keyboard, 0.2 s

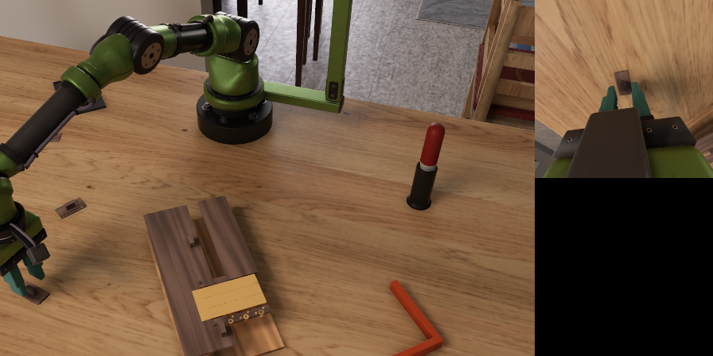R -393 817 637, 0 100 0, 49 0 87, 28. Camera 856, 0 68 74, 100 -1 0

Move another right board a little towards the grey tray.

> a1 f6 w1 x10
